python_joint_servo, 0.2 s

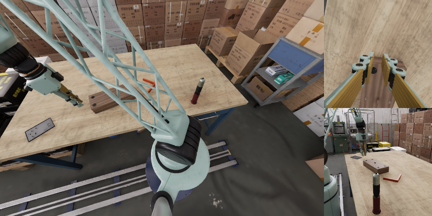R joints -8 31 113 -9 42 -46, 689 58 123, -7 -12 -99, 88 -48 0, 21. Torso joints 9. Base. Camera 17 148 668, 29 -49 -82, -86 -51 0
arm.servo_j([-0.143, 0.543, 1.964, -0.163, 0.727, -0.801])
arm.gripper.move(0.021)
torso.move(0.009)
base.move(0.000, 0.000, 0.000)

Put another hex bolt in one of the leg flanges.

arm.servo_j([-0.207, 0.572, 1.907, -0.176, 0.729, -0.964])
